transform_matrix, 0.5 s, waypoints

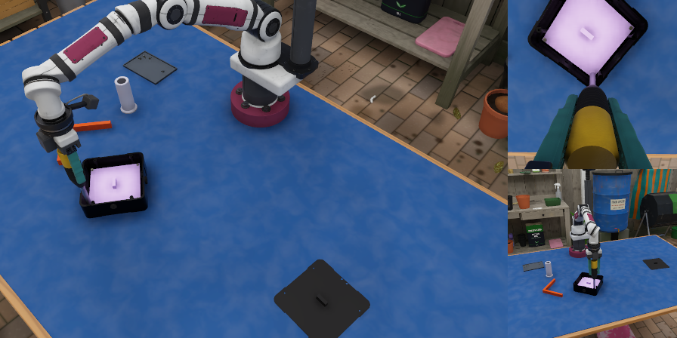R 551 -48 153, 4 -1 -100, 8 100 0, 36. Camera 776 697 961, -47 -44 -77, -68 73 0
matrix: -0.996 0.083 0.043 0.551 0.083 0.997 -0.008 -0.048 -0.043 -0.004 -0.999 0.153; gripper: 0.036

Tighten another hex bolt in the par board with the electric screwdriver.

matrix: -0.996 0.079 0.043 0.551 0.079 0.997 -0.003 -0.047 -0.043 0.000 -0.999 0.150; gripper: 0.026
